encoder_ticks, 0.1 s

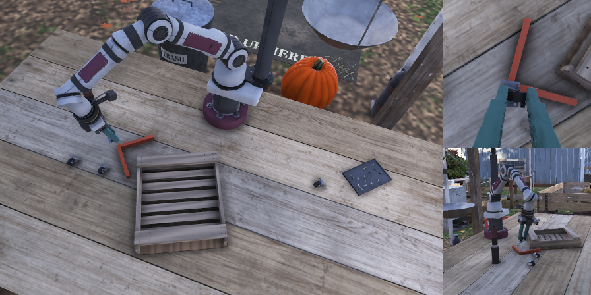R joints 40 48 76 -29 88 -27, 315 -278 104, -26 16 -95, 60 80 -3, 22. Camera 806 200 986, -54 -13 -83, -33 94 7
2501,2598,2908,1723,3046,1735,22

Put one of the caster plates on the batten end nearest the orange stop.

2463,2557,2973,1797,3033,1871,0
